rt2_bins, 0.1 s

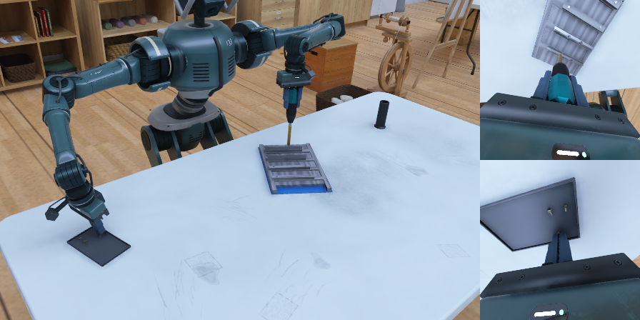R 363 -564 777, -6 25 -97, -97 -25 0, 2. L 335 180 960, 1 0 -100, -34 -94 0, 33. Base. Camera 1356 -873 1575, -67 54 -50, 62 79 3

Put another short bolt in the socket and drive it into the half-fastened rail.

0 128 128 128 128 128 128 255 128 128 129 128 128 128 254 128 128 128
